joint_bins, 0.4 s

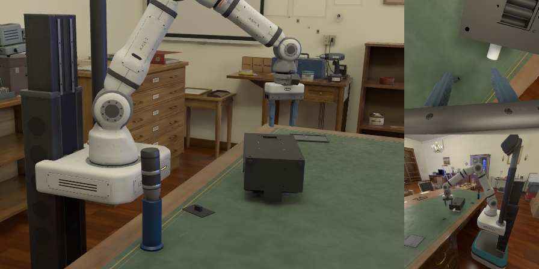R joints -28 22 102 -1 56 83, 515 234 145, 0 -1 -100, -83 -56 1, 57. Torso joints 380. Base. Camera 793 -1250 461, -33 91 -24, 94 35 3

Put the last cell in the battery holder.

106 154 105 128 126 95 151 128 128 128 128
